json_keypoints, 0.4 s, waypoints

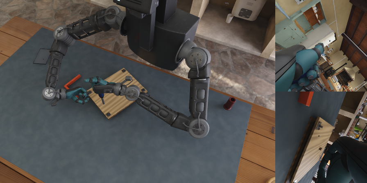R 399 -198 92, -17 93 -33, -95 -24 -19, 0, tips 18 39 106, 20 51 107, 7 44 67, -10 41 60. L 364 -146 347, -24 -97 8, -97 24 -7, 0, tips 55 -100 78, 22 -33 63, 5 -31 64, -11 -29 62. Base. Camera 742 409 1172, -44 -32 -84, -59 81 0
{"right": {"points": [419.4, -308.9, 131.7, 408.9, -195.2, 93.6, 389.9, -200.0, 89.8], "thumb": [18.1, 38.6, 106.2], "index": [19.7, 51.2, 107.5], "middle": [6.6, 43.8, 67.0], "ring": [-10.0, 41.3, 59.9]}, "left": {"points": [392.9, -30.1, 337.3, 354.1, -143.7, 346.4, 373.5, -148.4, 347.8], "thumb": [54.6, -99.5, 78.1], "index": [22.4, -32.7, 63.4], "middle": [4.7, -30.8, 63.9], "ring": [-10.7, -29.2, 62.2]}, "base": [0.0, 0.0, 0.000]}

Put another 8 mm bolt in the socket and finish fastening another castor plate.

{"right": {"points": [435.4, -222.2, 140.7, 416.2, -106.6, 113.2, 396.8, -111.6, 113.1], "thumb": [18.7, 40.5, 105.8], "index": [20.1, 48.8, 105.9], "middle": [6.5, 43.8, 66.9], "ring": [-10.0, 41.3, 59.8]}, "left": {"points": [393.1, -29.9, 338.4, 354.2, -143.6, 346.8, 373.6, -148.3, 348.3], "thumb": [54.5, -99.5, 78.1], "index": [22.1, -34.9, 62.2], "middle": [4.7, -34.2, 58.7], "ring": [-10.9, -31.1, 59.9]}, "base": [-0.2, 0.0, 0.000]}
